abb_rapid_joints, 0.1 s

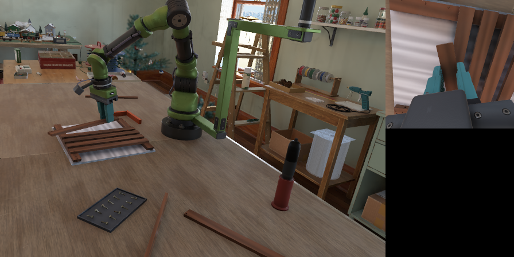R joints -54 36 -71 124 15 66 101, 297 -42 74, -15 -7 -99, -40 92 0, 25. Camera 584 1042 476, -49 -80 -36, -87 48 11
MoveAbsJ [-54.3,35.8,-71.2,124.1,15.4,66.0,101.4], vmax, fine, tool0;
g_MoveTo 24.5;

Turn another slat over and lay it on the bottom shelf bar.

MoveAbsJ [-54.6,35.1,-76.6,130.3,17.1,65.4,106.0], vmax, fine, tool0;
g_MoveTo 0.2;
